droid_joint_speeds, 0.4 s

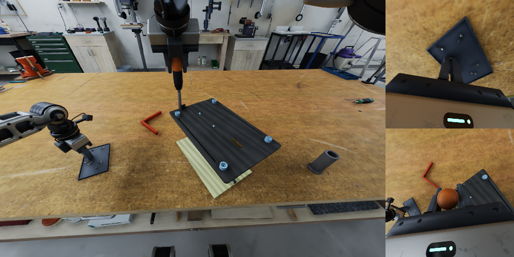R joints 123 6 -101 74 -83 79 -116, 539 30 321, 50 3 -87, 7 -100 0, 35. L joints 67 67 -78 87 -98 81 -9, 450 409 15, 0 0 -100, -49 -87 0, 6. Torso joints 326. Base. Head -2 42. Camera 124 -3 446, 74 -3 -67, -3 -100 0

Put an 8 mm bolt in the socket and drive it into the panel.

[0.01, 0.03, 0.00, 0.04, 0.00, 0.00, 0.02, 0.78, 0.00, 0.00, 0.00, 0.00, 0.00, 0.00, 0.00, 1.00, 0.000, 0.000, 0.000, 0.000, 0.00, 0.00]
